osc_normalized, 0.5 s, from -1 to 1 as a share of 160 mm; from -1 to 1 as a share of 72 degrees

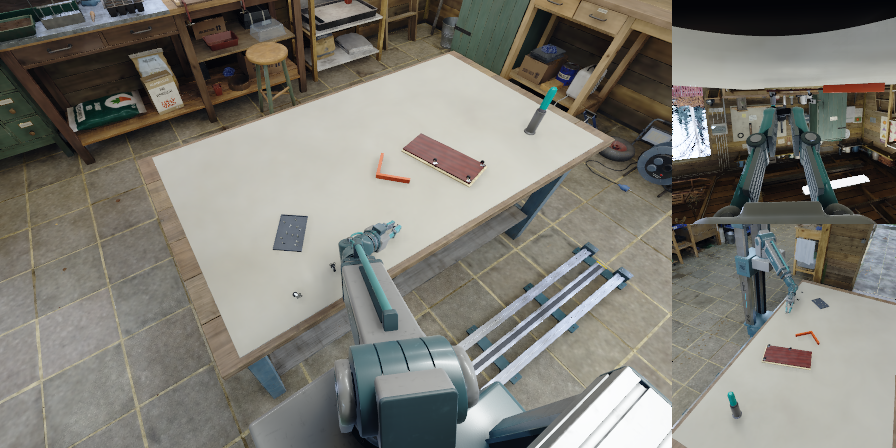R 458 -377 42, 22 -90 -37, 97 24 0, 14. Base. Camera 18 130 902, 51 -33 -79, -54 -84 0

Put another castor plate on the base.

[0.000, 0.000, 0.000, 0.000, 0.000, 0.000, 0.81, 0.000, -0.137, 0.000]
